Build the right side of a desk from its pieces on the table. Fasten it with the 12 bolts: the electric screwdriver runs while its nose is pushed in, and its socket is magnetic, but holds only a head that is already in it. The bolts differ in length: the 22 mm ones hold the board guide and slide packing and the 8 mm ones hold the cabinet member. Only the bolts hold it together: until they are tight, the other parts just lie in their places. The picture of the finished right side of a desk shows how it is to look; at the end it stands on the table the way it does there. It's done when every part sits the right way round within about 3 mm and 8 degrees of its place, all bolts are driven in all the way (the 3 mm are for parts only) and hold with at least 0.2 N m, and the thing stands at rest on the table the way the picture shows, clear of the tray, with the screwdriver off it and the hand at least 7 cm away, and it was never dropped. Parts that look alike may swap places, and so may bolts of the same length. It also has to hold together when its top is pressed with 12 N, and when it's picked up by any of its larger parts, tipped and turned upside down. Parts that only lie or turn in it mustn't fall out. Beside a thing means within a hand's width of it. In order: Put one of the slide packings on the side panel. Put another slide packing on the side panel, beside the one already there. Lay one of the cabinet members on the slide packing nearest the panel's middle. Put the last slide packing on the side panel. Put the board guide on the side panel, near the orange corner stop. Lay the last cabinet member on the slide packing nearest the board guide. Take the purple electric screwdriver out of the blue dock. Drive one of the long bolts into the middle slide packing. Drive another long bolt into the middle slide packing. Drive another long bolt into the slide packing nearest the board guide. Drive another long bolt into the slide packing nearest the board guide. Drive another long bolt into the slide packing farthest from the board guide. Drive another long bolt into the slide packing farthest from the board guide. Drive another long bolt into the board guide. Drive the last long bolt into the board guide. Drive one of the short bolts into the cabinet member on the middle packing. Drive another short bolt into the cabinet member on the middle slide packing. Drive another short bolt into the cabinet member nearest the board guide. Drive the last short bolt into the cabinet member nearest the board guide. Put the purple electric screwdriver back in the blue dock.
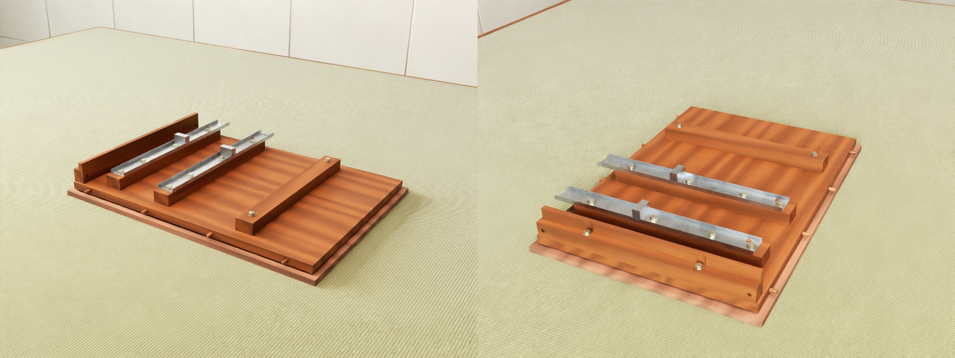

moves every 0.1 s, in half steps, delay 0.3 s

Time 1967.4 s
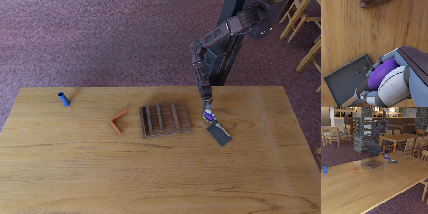C559 R586785396561532428450587497021t514521605i520553604m506556604r492536547l482535543e562720488

R504500498
hold
hold
hold
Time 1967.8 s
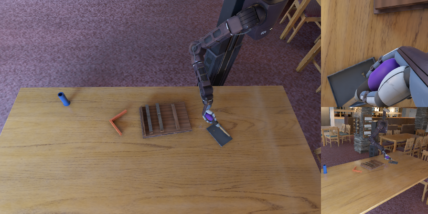C559 R586783395563536432446584493021t514521605i520553604m506556604r492536547l482535543e561718486

hold
R502500498
R498498500
R494494502
R492490504
R492486506
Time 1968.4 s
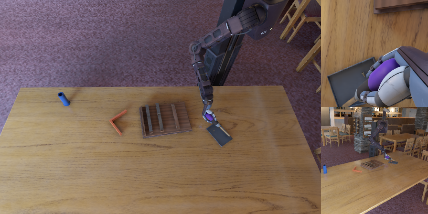C559 R585783395563536432446584493021t513521605i520553604m506556604r492536547l482535543e561718486

R496482508500500502500
R500482508t502516495
R506484510
R510488510
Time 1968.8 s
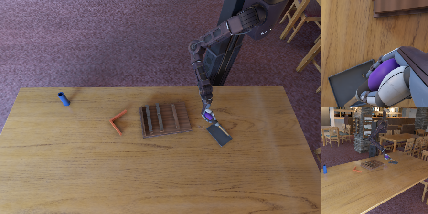C559 R584781395563536432445583494021t512521605i520553604m506557604r492536547l482535543e559716487

R512492510
R510494508
hold
hold
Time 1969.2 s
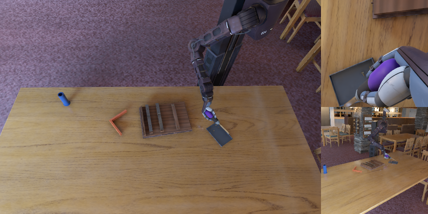C559 R585778397563537432445583494021t513521605i520553604m506557604r492536547l482535543e559716490

hold
hold
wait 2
Rm499489495
hold
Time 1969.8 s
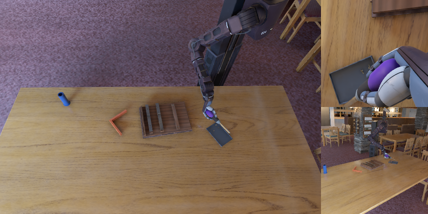C559 R585778398563537432445583494021t513521605i520553604m506557604r492536547l482535543e559716490

hold
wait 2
Rt502516496
hold
hold
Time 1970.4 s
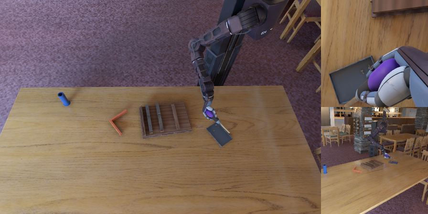C559 R585778398563537432445583494021t513521605i520553604m505556604r492536547l482535543e559716490

hold
hold
hold
hold
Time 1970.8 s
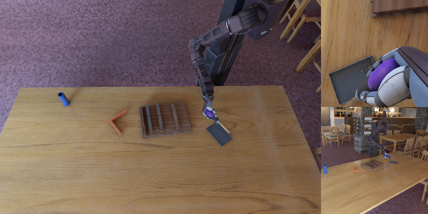C559 R585778398563537432445583494021t513521605i520553604m505556604r492536547l482535543e559716490

Ri498494498
hold
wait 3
Rt501516496
hold
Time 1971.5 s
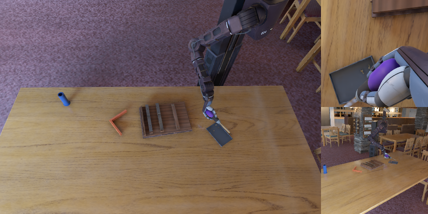C559 R585778398563537432445583494021t513521605i519553604m505556604r492536547l482535543e559716490

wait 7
Rm500490496
hold
Rt500516495
hold
hold
Rt501516496
hold
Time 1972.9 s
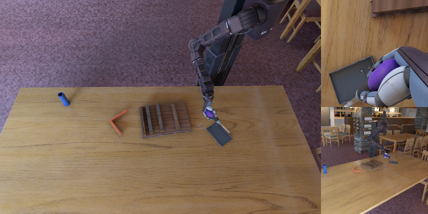C559 R585778398563537432445583494021t513521605i519553604m505556604r492536547l482535543e559716490

hold
hold
hold
hold
hold
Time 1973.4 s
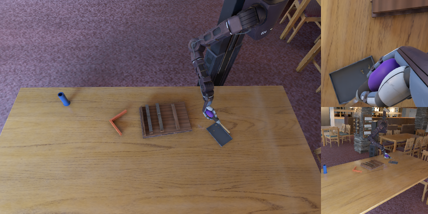C559 R585778398563537432445583494021t512521605i519553604m505556604r492536547l482535543e559716490

hold
Rt502516496
hold
Ri500494498
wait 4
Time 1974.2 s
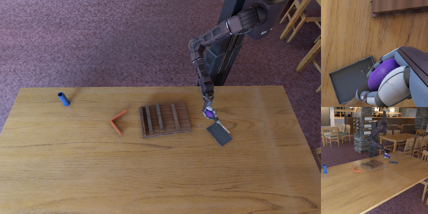C559 R585778398563537432445583494021t513521605i520553604m505556604r492536547l482535543e559716490

hold
hold
hold
hold
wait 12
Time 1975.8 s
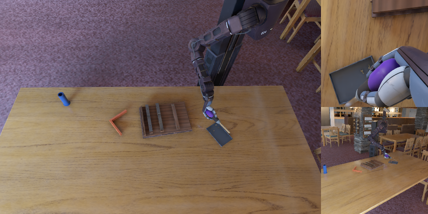C559 R585778398563537432445583494021t513521605i520553604m505556604r492536547l482535543e559716490

hold
hold
hold
hold
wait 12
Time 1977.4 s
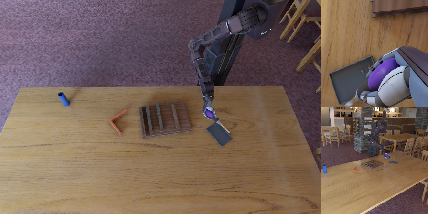C559 R585778398563537432445583494021t513521605i520553604m505556604r492536547l482535543e559716490

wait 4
Rt502517495
hold
hold
hold
Rt502516496
hold
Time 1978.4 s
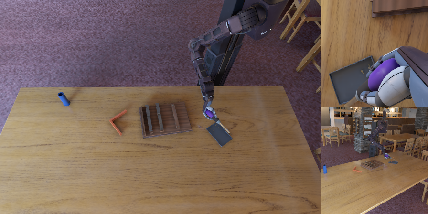C559 R585778398563537432445583494021t513521605i520553604m505556604r492536547l482535543e559716490

hold
hold
hold
hold
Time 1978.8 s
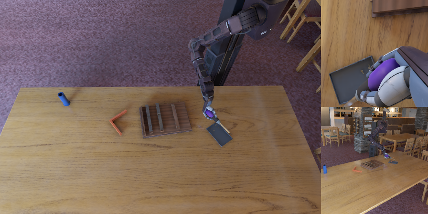C559 R585778398563537432445583494021t514521605i520553604m505556604r492536547l482535543e559716490

Rt501516495
hold
hold
Rt501516496
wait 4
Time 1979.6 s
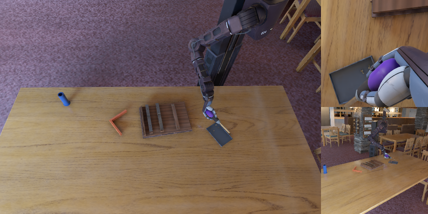C559 R585778398563537432445583494021t514521605i520553604m505556604r492536547l482535543e559716490

hold
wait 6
Rt500516495
hold
hold
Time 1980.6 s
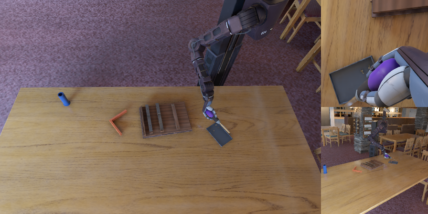C559 R585778398563537432445583494021t514521605i520553604m505556604r492536547l482535543e559716490

R506492502500500504500t501516496
R506488500498498508500
R506480498496494514500
R506472496494490520500
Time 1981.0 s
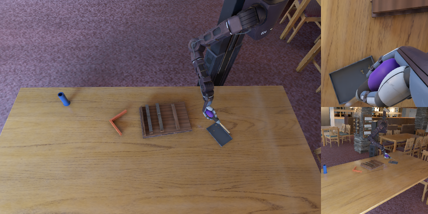C559 R585778398563537432444583494021t513521605i520553604m505557604r492536547l482535543e560717491

R508464496494488526500
R512456494494486532500
R514454494493484534500
R516452492493482536500
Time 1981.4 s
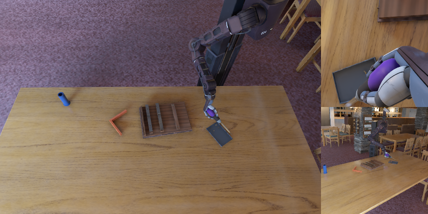C559 R586773397562543434435575488021t513521605i520553604m505557604r492536547l482535543e560717492

R516456490495480534500
R516458490494480532500e482486474
R516462488496478530500
R518460490496478532500t502517495
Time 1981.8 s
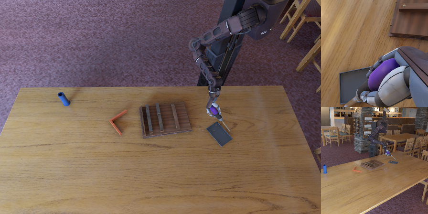C559 R588765396557555439421557477021t513521605i520553604m505557604r492536547l482535543e560717491

R520460488496476532500
R522460490496476532500
R520462486498474530500
R518466488498474528500
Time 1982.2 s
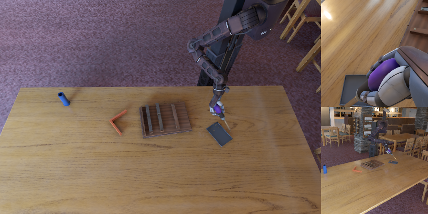C559 R591758394553565446415538463021t513521605i520553604m505557604r492536547l482535543e556714485

R518470488498474526500
R520470488498472526500e479468458
R520472488498472526500
R518476488498470524500
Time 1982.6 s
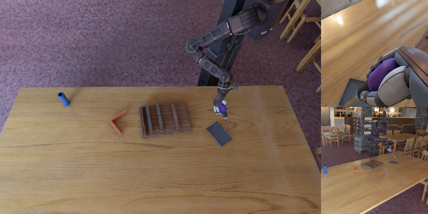C559 R594751392548574454417521448021t513521605i520553604m505556604r492536547l482535543e552709478

R520476488500472524500
R518476490500472522500e483458454
R520476488502470522500
R520478490502468522500
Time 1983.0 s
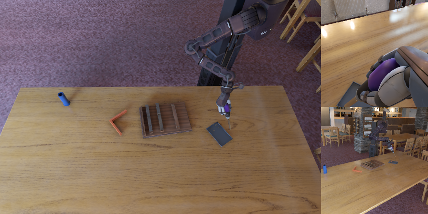C559 R598747389543582462427507433021t513521605i520553604m505556604r492536547l482535543e549703469

R520476490502468522500
R520478488504468522500
R520478488504468520500
R518480488504470518500
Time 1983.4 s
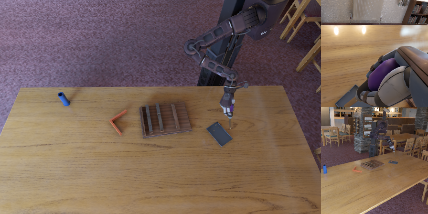C559 R601743387537588472441498419021t514521605i520553604m505556604r492536547l482535543e546695461

R520480488506470518500
R522480488506468520500t501517495e503446452
R524482486508466520500
R520484488508466518500
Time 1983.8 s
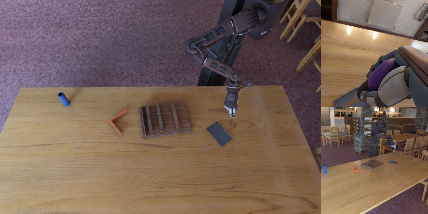C559 R604739385530594482460495408021t514521605i520553604m505556604r492536547l482535543e546686452

R518486488508470514500
R516488490508476512500
R512490492506482510500
R510494496504488506500t500516495
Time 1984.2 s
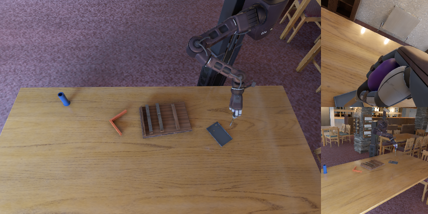C559 R608737383521597493482496402021t514521605i520553604m505556604r492536547l482535543e547677444

R504496500
hold
hold
hold
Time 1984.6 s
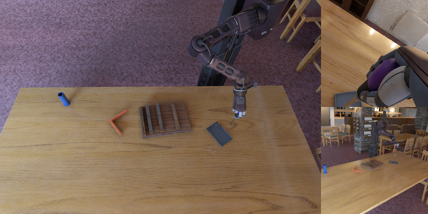C559 R609736381517599498491499400021t514521605i520553604m505556604r492536547l482535543e548673441

hold
hold
hold
hold
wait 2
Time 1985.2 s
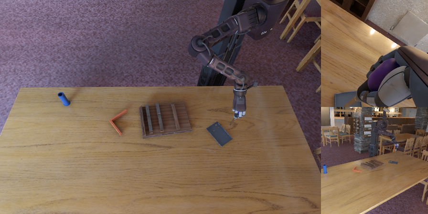C559 R609736382517598498491499400021t514521604i520553604m505556604r492536547l482535543e548674441

hold
hold
hold
hold
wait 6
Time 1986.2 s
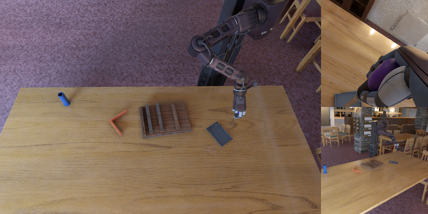C559 R609736382517598497491499400021t514521604i520553604m505556604r492536547l482535543e548674441

hold
B498498500
B493492500
B485484500
B477477500
B470470500
B465464500
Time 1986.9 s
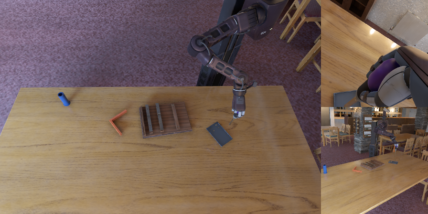C559 R604736382517599498491499400021t514521604i520553604m505556604r492536547l482535543e544674442

B460458500
B456454501
B453451501
B452451500
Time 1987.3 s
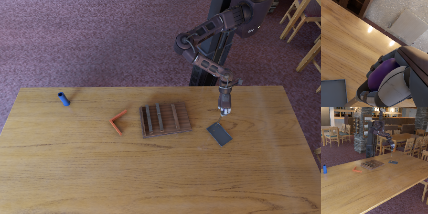C559 R585736387517598498491499400021t514521604i520553604m505556604r492536547l482535543e524674446

B452451500
B453452500
B457454500
B460458500
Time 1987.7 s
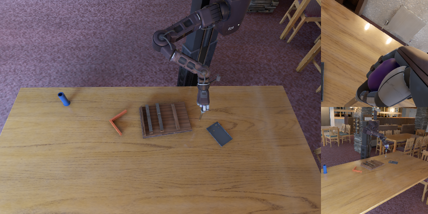C559 R556736392517598498491499400021t514521604i520553604m505556604r492536547l482535543e496674452

B465463500
R506498500500500502500 B471470500
B477476500
B483483501
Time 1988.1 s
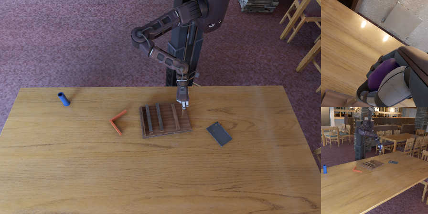C559 R532736397518598497491499400021t513521604i520553604m505556604r492536547l482535543e472674457

B492491500
hold
hold
hold
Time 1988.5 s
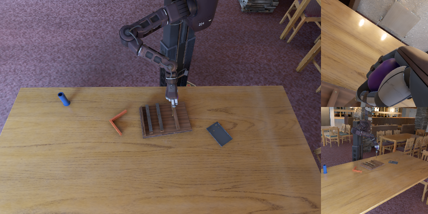C559 R521736400517599497491499400021t513521604i520553604m505556604r492536547l482535543e462673458

hold
hold
hold
hold
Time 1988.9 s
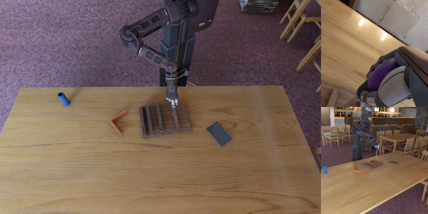C559 R523736399516599498491499400021t513521604i520553604m505556604r492536547l482535543e462673458

hold
hold
hold
hold
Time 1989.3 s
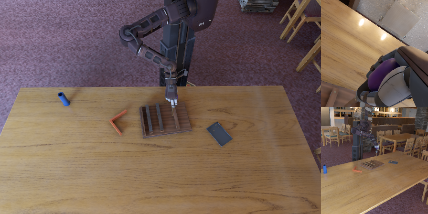C559 R522736399517599498491499400021t513521604i520553604m505556604r492536547l482535543e462673458

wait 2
R500498502
R496498500504498502500
R494498498508494506500
R488498494514492510500
